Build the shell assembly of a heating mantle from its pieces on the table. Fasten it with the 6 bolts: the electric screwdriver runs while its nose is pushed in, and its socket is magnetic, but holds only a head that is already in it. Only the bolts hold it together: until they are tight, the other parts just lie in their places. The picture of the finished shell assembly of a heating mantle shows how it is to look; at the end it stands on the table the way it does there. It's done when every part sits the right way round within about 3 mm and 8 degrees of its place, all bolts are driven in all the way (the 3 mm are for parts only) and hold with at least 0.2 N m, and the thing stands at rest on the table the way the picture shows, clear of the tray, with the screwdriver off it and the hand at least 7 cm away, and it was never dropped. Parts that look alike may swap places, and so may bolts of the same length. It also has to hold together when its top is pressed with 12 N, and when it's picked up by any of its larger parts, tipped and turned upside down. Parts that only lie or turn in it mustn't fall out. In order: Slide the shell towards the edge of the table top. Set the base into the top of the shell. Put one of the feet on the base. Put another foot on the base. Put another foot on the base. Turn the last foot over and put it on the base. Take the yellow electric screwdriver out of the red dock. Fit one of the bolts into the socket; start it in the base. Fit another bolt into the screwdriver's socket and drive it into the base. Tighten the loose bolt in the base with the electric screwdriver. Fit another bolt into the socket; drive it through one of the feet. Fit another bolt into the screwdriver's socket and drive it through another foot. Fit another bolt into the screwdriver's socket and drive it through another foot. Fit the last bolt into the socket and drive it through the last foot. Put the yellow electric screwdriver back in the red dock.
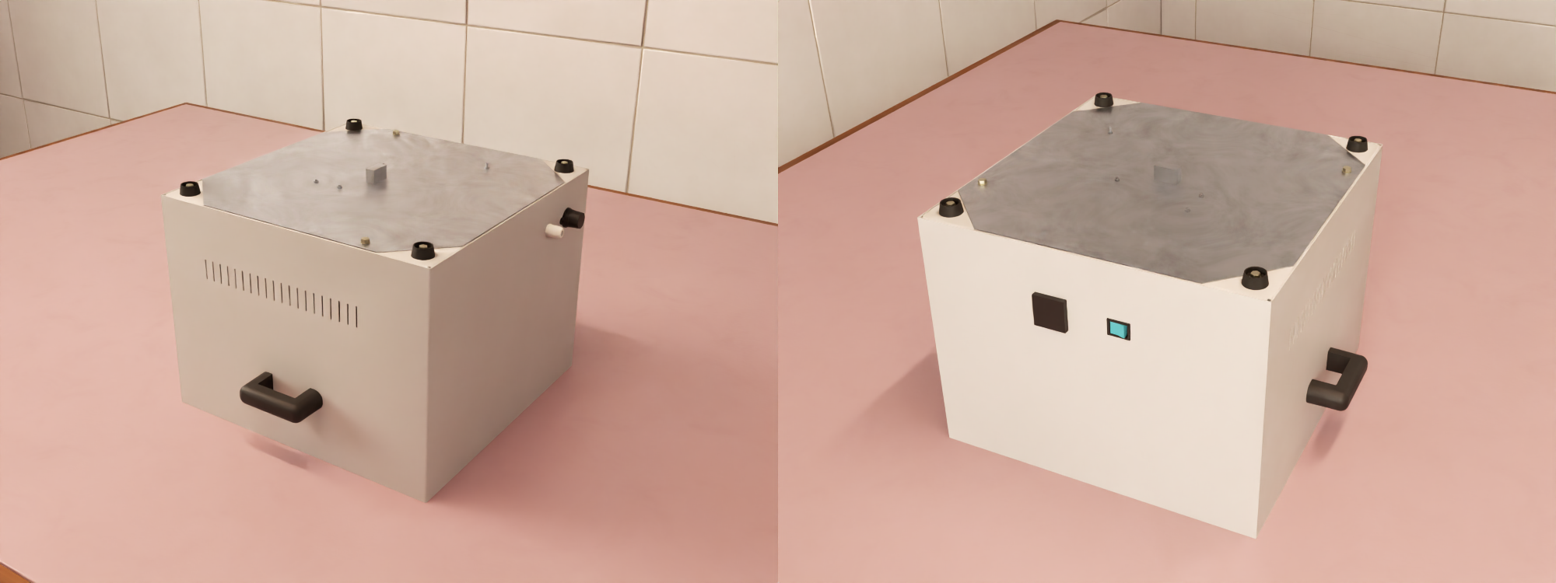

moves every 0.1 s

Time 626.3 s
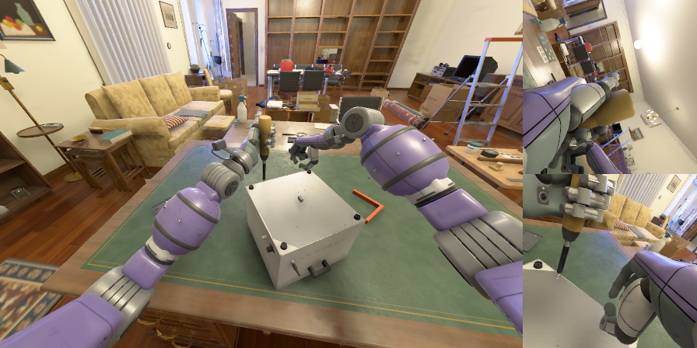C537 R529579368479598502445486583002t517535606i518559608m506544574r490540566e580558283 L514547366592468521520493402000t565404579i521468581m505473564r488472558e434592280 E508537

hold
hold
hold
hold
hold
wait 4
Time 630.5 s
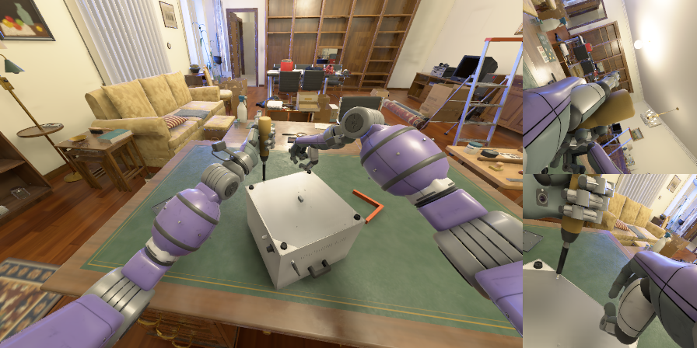C537 R529579368479598502445486583002t517535606i518559608m506544574r490540566e580558283 L514547366592467521520493402000t565404579i521468581m505473564r488472558e434593279 E508537

hold
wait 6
L501500501
L501501501
L500502500
L500502499
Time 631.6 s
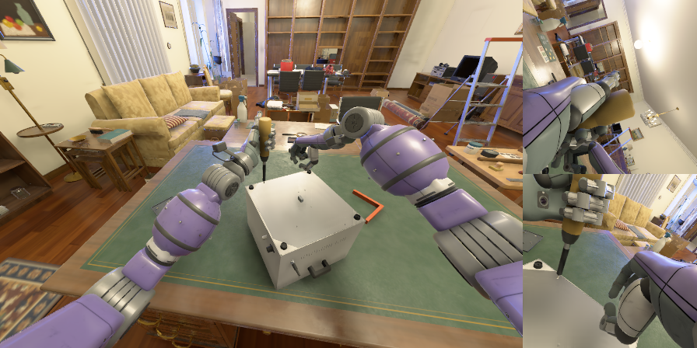C537 R529579368479598502445486583002t517535606i518559608m506544574r490540566e580558283 L514548367592468521520493402000t565404579i521468581m505473564r488472558e434593279 E508537

L500502499
hold
L500501500
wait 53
L500500500
hold
L500500499
L501500499
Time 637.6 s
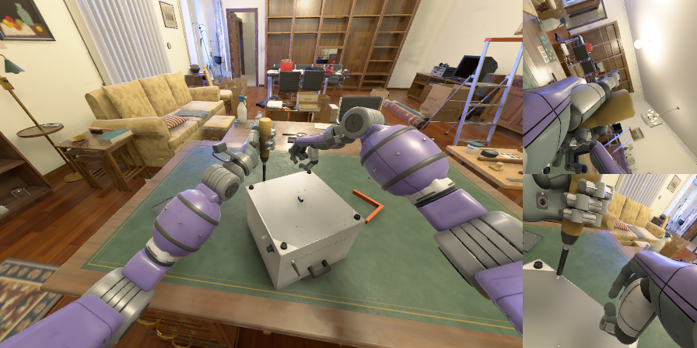C537 R529579368479598502445486583002t517535606i518559608m506544574r490540566e580558283 L514548366592468521520493402000t565404579i521468581m505473564r488472558e434593279 E508537

hold
hold
L500499499
hold
L501499499
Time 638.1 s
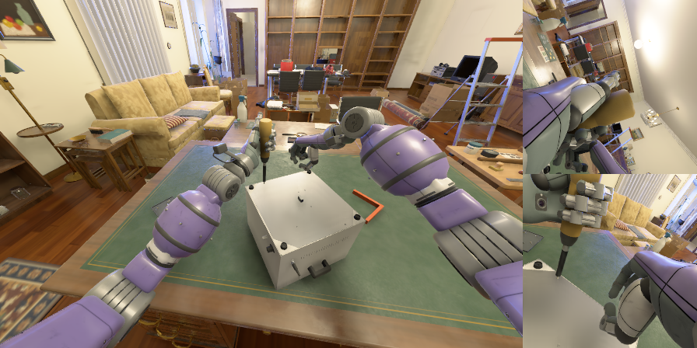C537 R529579368479598502445486583002t517535606i518559608m506544574r490540566e580558283 L514548366592468521520493402000t565404579i521468581m505473564r488472558e434593279 E508537

L500499500
hold
L499499501
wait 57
L500500500
hold
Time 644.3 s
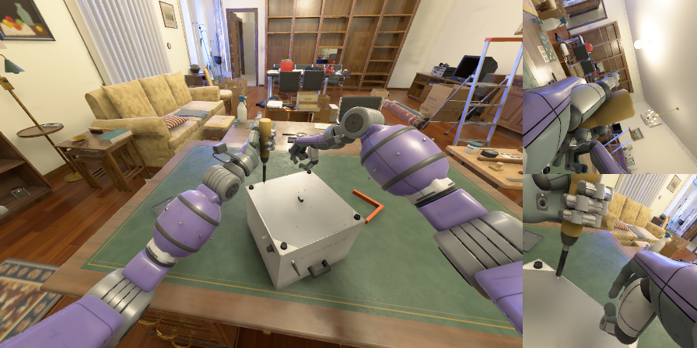C537 R529579368479598502445486583002t517535606i518559608m506544574r490540566e580558283 L514548366592467521520493402000t565404579i521468581m505473564r488472558e434593279 E508537

L499500500
L498500499
L498500499
hold
hold
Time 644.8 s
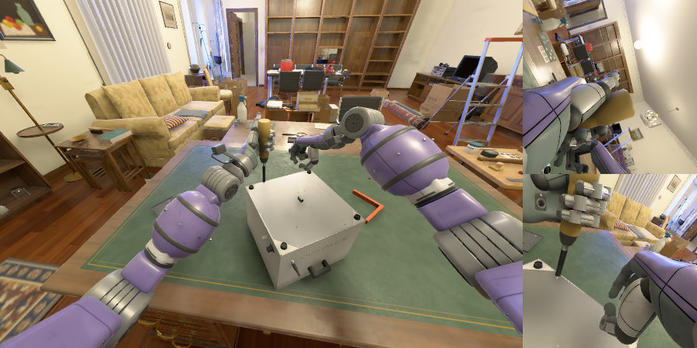C537 R529579368479598502445486583002t517535606i518559608m506544574r490540566e580558283 L513549366592467521520493402000t565404579i521468581m505473564r488472558e433593278 E508537

hold
hold
hold
hold
hold
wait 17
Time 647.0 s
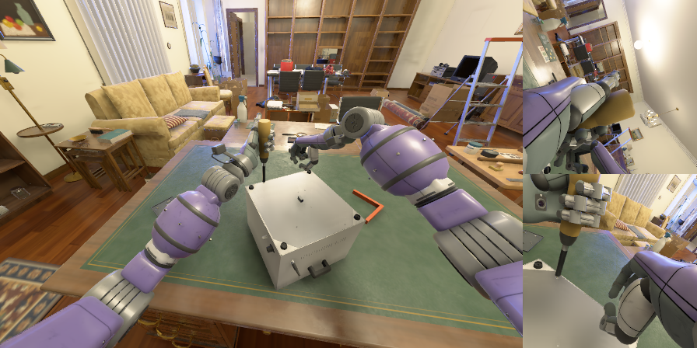C537 R529579368479598502445486583002t517535606i518559608m506544574r490540566e580558283 L513549366592467521520493402000t565404579i521468581m505473564r488472558e433593278 E508537

hold
hold
hold
hold
hold
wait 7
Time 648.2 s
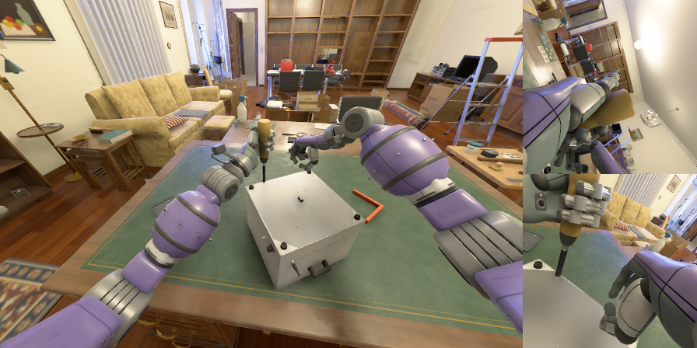C537 R529579368479598502445486583002t517535606i518559608m506544574r490540566e580558283 L513549366592467521520493402000t565404579i521468581m505473564r488472558e433593278 E508537

hold
hold
hold
hold
hold
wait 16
